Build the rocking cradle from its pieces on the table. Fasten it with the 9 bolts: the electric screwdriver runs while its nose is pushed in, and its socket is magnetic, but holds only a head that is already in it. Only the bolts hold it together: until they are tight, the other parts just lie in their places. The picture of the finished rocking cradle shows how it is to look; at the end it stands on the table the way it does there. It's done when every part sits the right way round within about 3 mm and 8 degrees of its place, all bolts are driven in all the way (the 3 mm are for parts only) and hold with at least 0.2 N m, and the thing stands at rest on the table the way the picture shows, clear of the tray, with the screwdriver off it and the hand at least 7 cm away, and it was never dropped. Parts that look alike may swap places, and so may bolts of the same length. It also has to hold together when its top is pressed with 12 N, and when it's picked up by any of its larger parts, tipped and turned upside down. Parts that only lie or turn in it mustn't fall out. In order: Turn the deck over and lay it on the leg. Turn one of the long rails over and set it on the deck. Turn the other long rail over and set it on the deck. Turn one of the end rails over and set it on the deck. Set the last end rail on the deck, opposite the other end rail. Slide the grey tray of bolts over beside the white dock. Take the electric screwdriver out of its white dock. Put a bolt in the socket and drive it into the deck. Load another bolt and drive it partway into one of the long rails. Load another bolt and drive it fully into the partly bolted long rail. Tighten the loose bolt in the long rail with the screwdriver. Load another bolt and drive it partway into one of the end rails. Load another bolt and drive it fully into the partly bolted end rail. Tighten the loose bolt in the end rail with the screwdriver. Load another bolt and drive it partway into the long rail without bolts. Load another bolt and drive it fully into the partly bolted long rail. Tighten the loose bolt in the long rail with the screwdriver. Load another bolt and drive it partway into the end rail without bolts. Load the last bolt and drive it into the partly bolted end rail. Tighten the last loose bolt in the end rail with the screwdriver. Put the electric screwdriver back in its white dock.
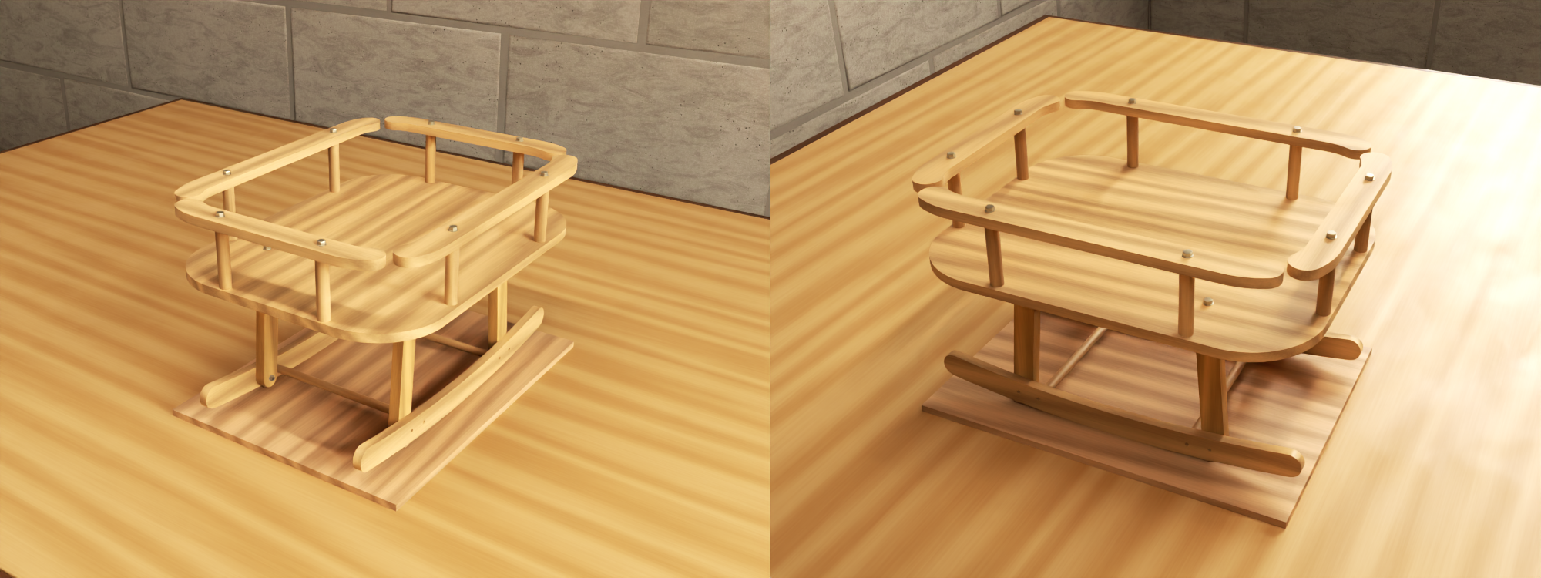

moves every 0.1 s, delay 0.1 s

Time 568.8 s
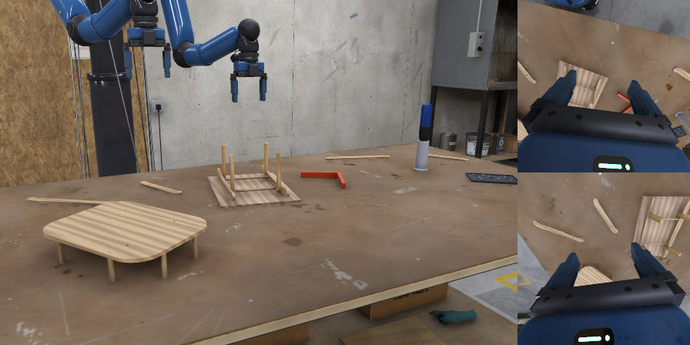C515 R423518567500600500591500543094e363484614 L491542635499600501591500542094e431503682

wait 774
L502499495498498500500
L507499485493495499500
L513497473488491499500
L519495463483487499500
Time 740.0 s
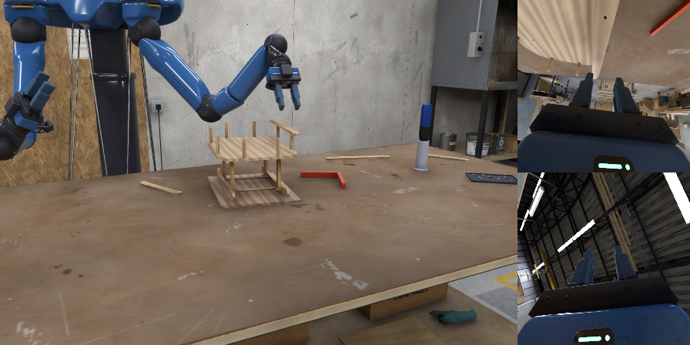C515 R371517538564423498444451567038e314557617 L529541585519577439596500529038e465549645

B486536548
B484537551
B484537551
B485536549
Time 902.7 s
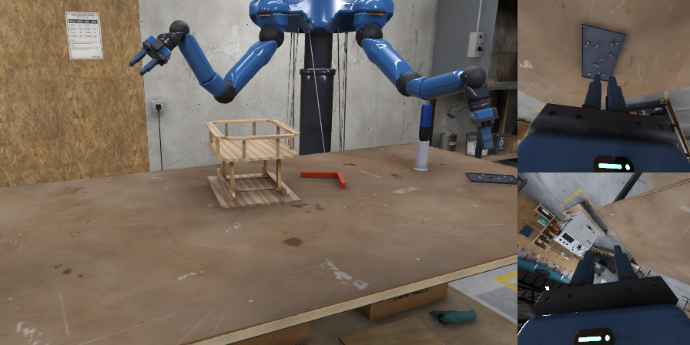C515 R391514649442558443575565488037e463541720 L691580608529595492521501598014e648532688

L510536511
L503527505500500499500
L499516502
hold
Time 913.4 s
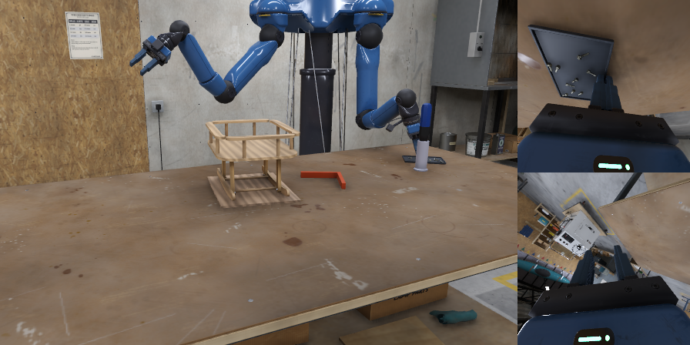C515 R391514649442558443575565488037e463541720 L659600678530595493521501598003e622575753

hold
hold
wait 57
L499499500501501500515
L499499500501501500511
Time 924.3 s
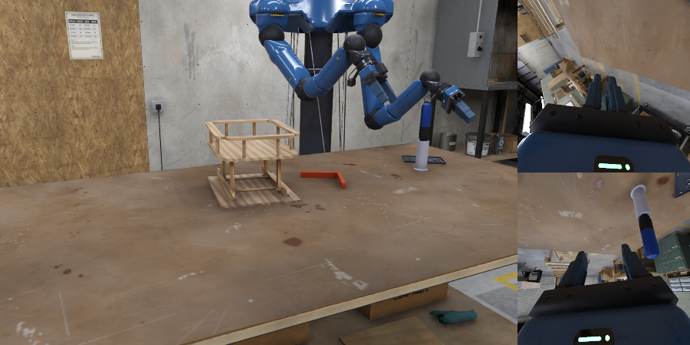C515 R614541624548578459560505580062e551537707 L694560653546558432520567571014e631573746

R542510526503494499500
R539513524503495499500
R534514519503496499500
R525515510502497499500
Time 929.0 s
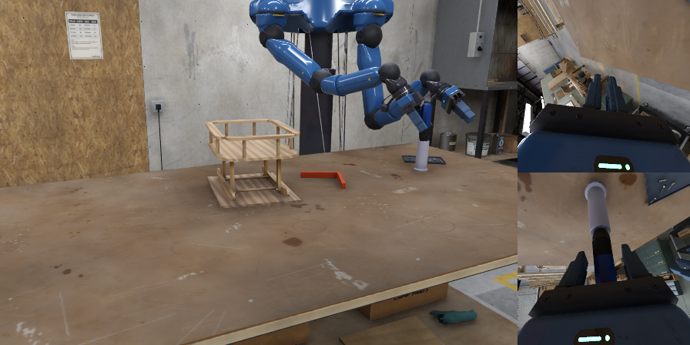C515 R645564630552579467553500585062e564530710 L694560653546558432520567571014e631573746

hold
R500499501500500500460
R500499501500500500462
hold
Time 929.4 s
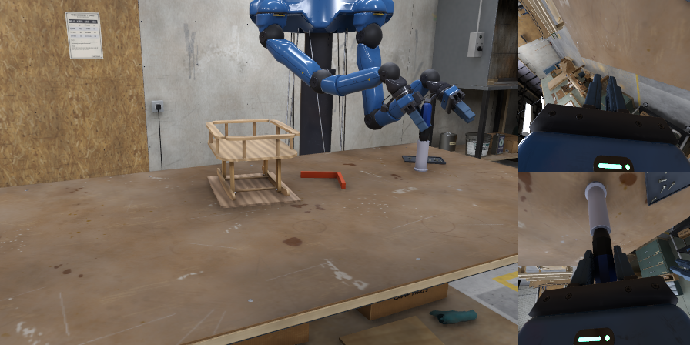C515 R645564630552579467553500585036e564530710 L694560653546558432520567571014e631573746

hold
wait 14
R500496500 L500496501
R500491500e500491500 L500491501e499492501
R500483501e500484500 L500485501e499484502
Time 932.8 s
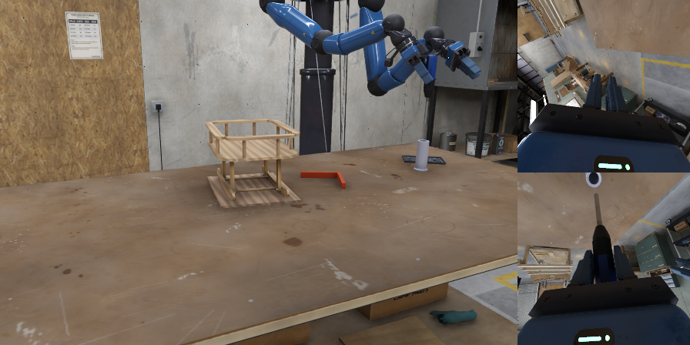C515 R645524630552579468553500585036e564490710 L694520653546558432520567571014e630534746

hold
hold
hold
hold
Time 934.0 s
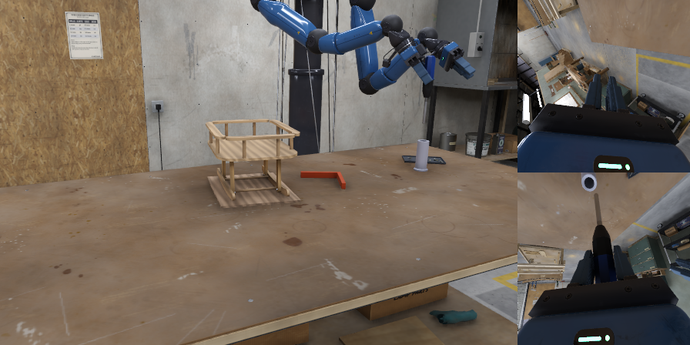C515 R644525635556579474543500590036e552490704 L690520663553558438512567573014e614534749

B520443552
B519446551
B517451546
B514458538
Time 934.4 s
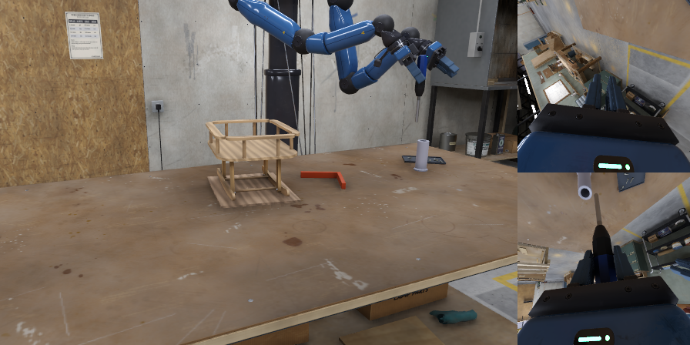C515 R641525641559579483528500596036e540490696 L682520677562558447501567574014e594534749

B510469528
B506481518
hold
hold
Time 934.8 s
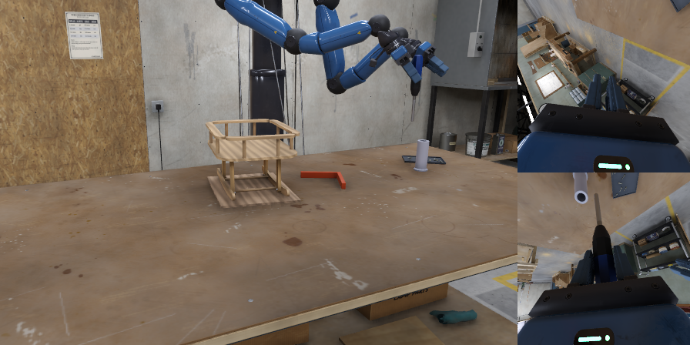C515 R639524644561579487521499598036e536490692 L677520682566557452495567574014e587534749

hold
hold
hold
hold
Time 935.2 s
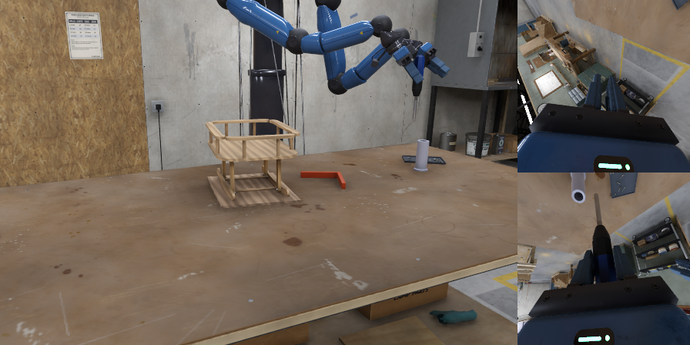C515 R641525645560579487521500598036e536490692 L679521683566558452495567574014e587534749

hold
hold
hold
hold
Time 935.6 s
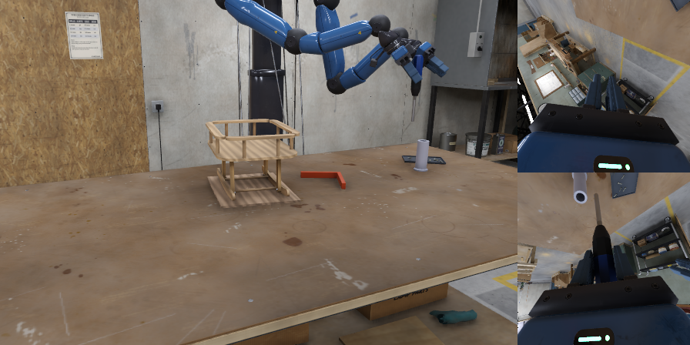C515 R639525644560579487521500598036e536490692 L678520683566558452495567574014e587534749

hold
hold
hold
hold
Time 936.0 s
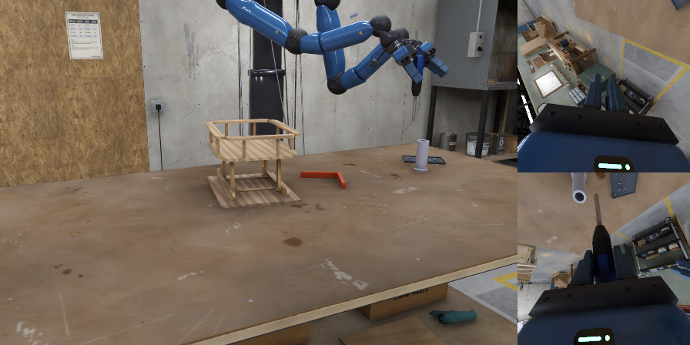C515 R640525644560579487521500598036e536490692 L678520683566558452495567574014e587534749

hold
hold
hold
hold
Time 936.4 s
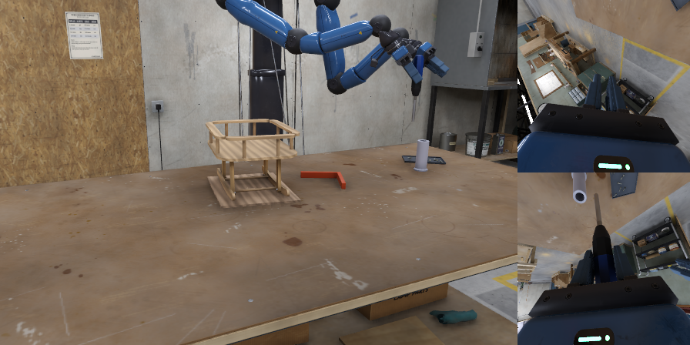C515 R640525644560579487521500598036e536490692 L678520683566558452495567574014e587534749

hold
hold
hold
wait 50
R498497498500501500500 L499502499500499502500
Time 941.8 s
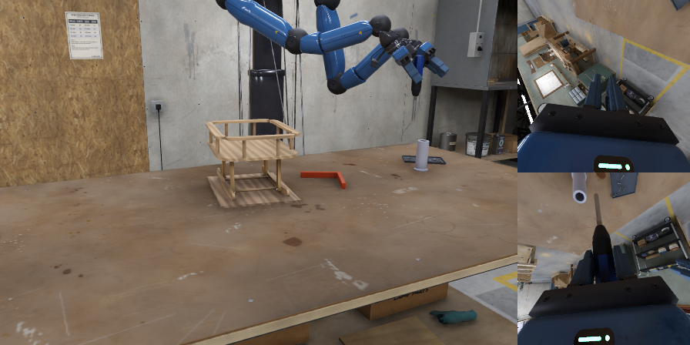C515 R640525644560579487521500598036e536490692 L678520683566558452495567574014e587534749

R495494491500503500500 L499512496499497506500
R492490481500505500500 L499523493498494512500
R488488471500508500500 L498532489497491518500
R484486465500510500500 L496537486497488521496
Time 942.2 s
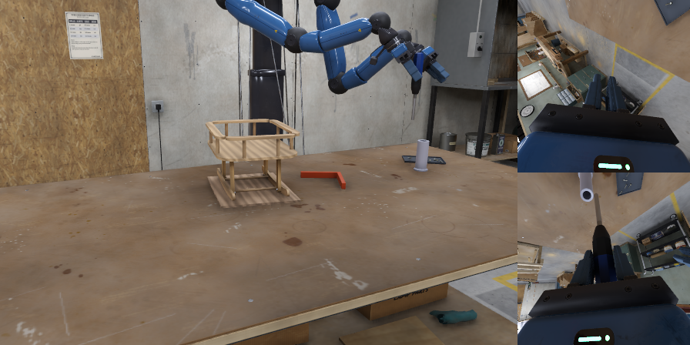C515 R637521636559579483529500596036e536489689 L677530680559567456476567571014e589533746

R482483462500510500500 L494540485498486522500
R481481461500511500500 L491540486499484522500
R480480461499511500500 L489538489501483521505
R478482463499511500500 L488537491502482520500
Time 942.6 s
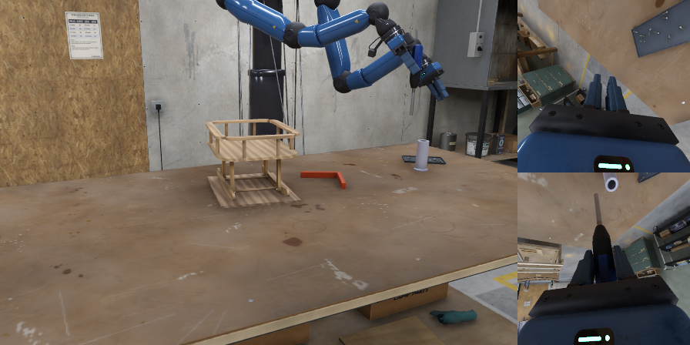C515 R628514619555579473544500590036e534484682 L674548673544584468440554559009e594531741

R479484467500510499500 L488536492503481519500
R481486472500509500500 L486535493504481519500
R484489478500507500500 L483532495505480517500
R489492485499505500500 L482530497507479516500
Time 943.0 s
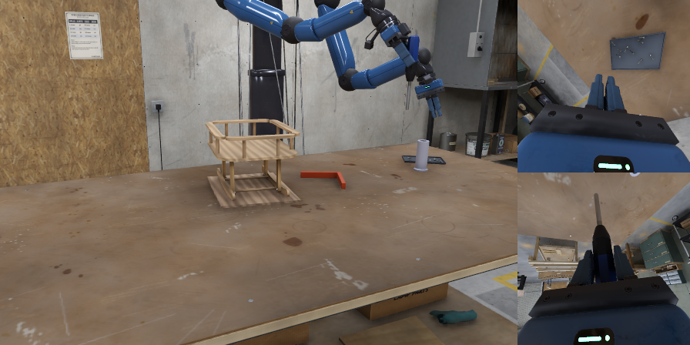C515 R620509606551579466556500583036e532480677 L668564670526595484413530538009e598529734

R494496493 L482530499508478514500
L481529500509478513500
L480527502511478512500
L478524504513478510500
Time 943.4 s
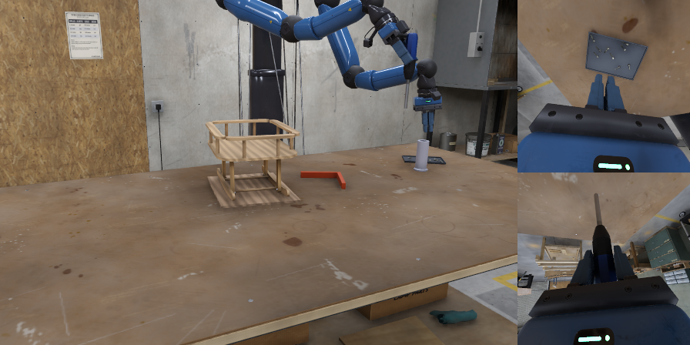C515 R619508604550579464558500581036e531480676 L661575669510599501401510512009e601526729

R500498501 L477523505514478508500
L476523506514479506500
L477524509514481504500
L480525510512484503500
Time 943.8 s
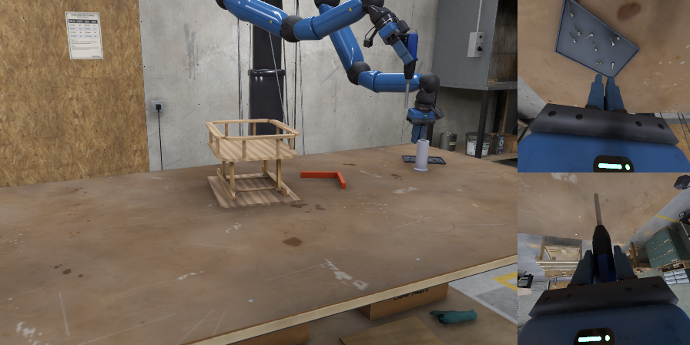C515 R619508604550579464558500582036e531480676 L649588672493596526403500477009e604521720

L487523507507491502500
L494517503503497501500
L497508502501499500500
hold
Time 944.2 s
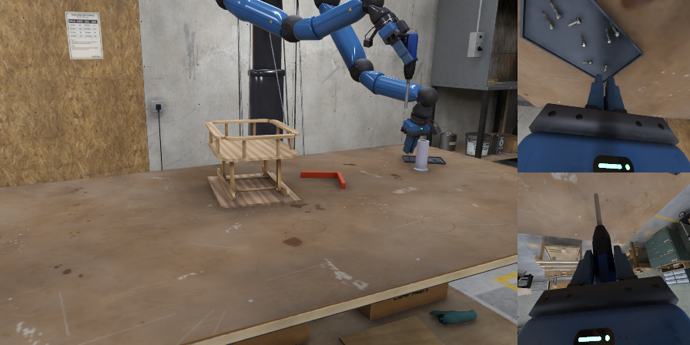C515 R619508604550579464558500582036e531480676 L646596674489594533405500468009e605519717

hold
hold
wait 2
L500500500
hold
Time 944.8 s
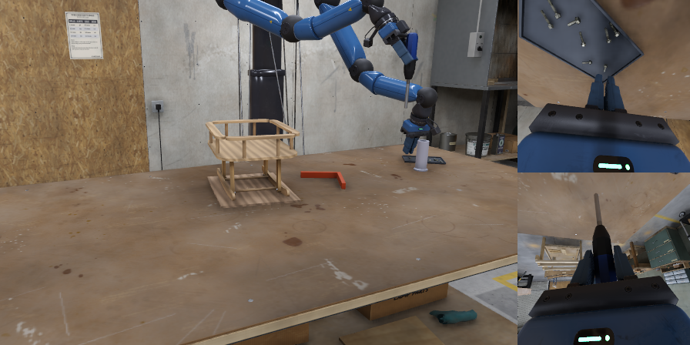C515 R619508604550579464558500582036e531480676 L645596674489594533405500468009e605519717

hold
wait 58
L500501501
L500503501
L500505501500499500500
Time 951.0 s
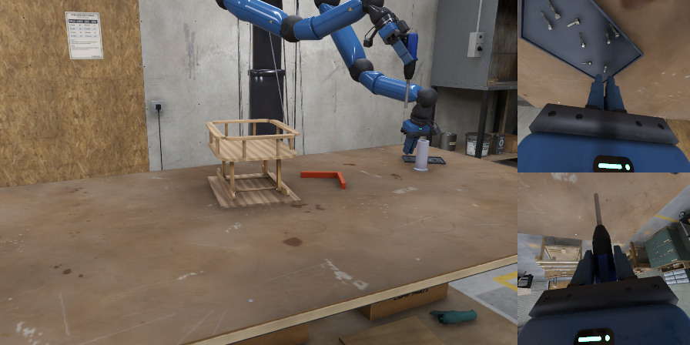C515 R619508604550579464558500582036e531480676 L645596674489594533405500468009e605519717

L500505501
L500505501
L500504500
L500504500
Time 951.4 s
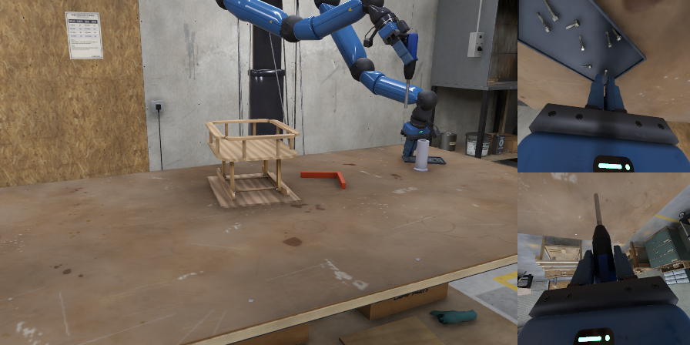C515 R619508604550579464558500582036e531480676 L646599674489594533405500467009e606518716

hold
L500501500
L500501500
L500501501499500500491
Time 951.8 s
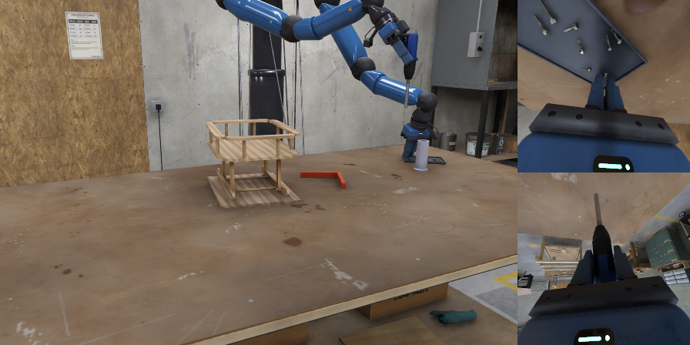C515 R619508604550579464558500582036e531480676 L646600674489594533405500467009e606517715

hold
hold
hold
hold
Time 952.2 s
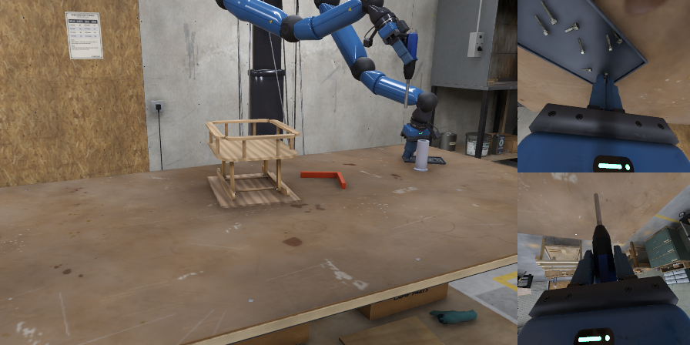C515 R619508604550579464558500582036e531480676 L646600674489594532406500467001e606517716

hold
hold
hold
hold
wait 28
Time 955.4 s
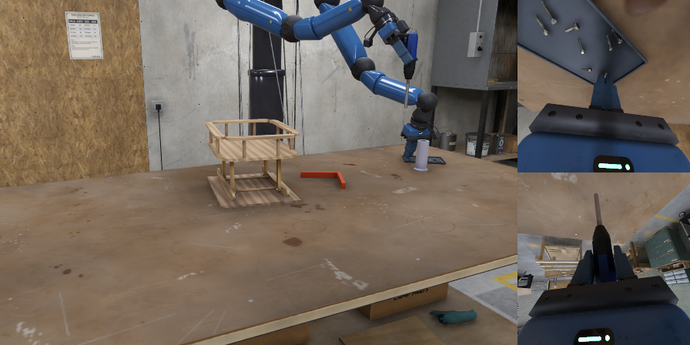C515 R619508604550579464558500582036e531480676 L646600674489594532405500467002e606517716

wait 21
R500503501 L499494500
R501509501500500499500 L500486498500500499500
R501511500 L506478492498500498500
R500510500 L512472485495501497500
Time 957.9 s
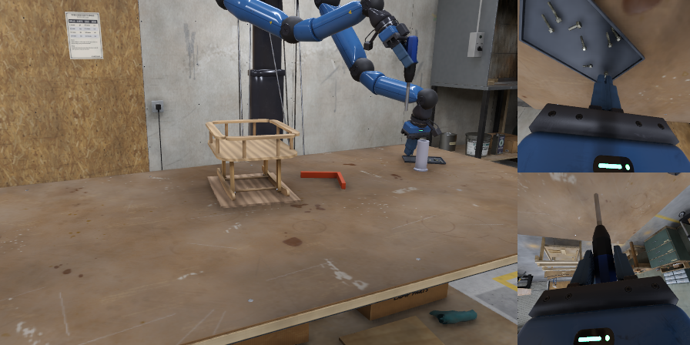C515 R620512604550579464558500582036e531481677 L647594672490595531406501467002e605518717

R499505500 L515465479491503496500
L513460475489505495500
R500498500 L509458471486507495500
R500499501 L505459467484509497500
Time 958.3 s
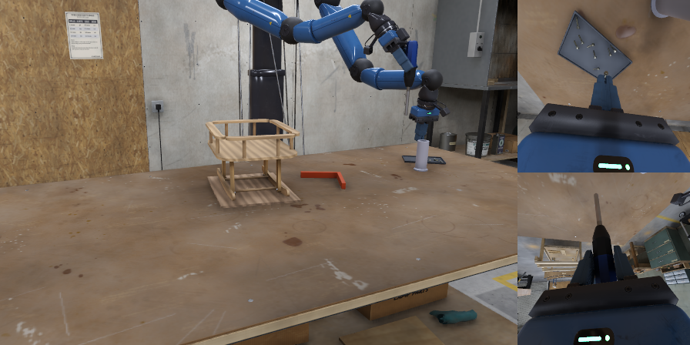C515 R620514603550579464558500582036e531481677 L653577661499599514403503474002e605519717

L498464464481512499500
L490470460479516500500
L482479458478518502500
L477486458478518504500
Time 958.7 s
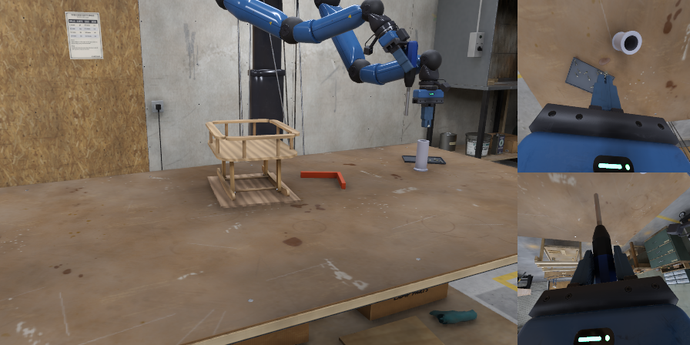C515 R620514603550579464558500582036e531481677 L649564644499599484400498497002e603520717

L473491459478517504500
L471494459477517505500
L468496460476516506500
L465497462475514507500
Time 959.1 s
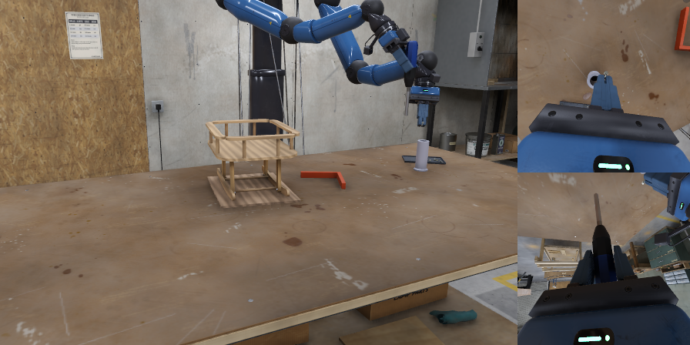C515 R620514603550579464558500582036e531481677 L637561625484587454403495524002e601521718

L463495464474511507500
L464492467474508507500
L470491472475505507500
L478493478477503507500
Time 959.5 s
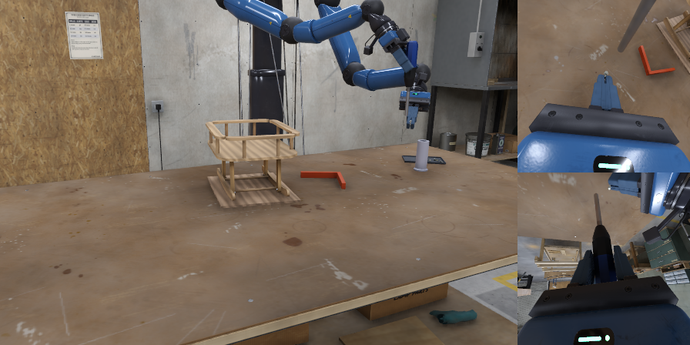C515 R620514603550579464558500582036e531481677 L622558610468562428408498539002e598523720

L487497487484501505500
L495500494492499502500
L499501499497499501500
L499501501
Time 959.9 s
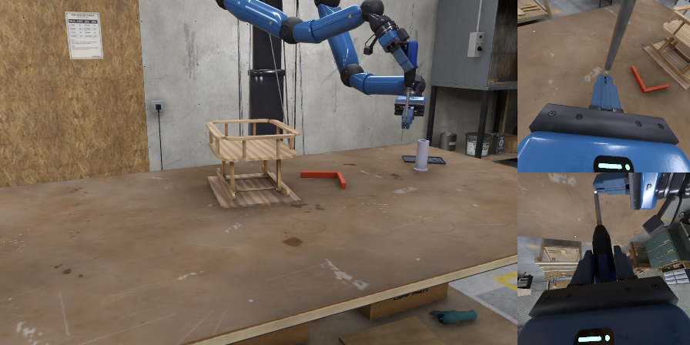C515 R620514603550579464558500582036e531481677 L619558606465548419408500539002e597524721

hold
L499499500
hold
hold
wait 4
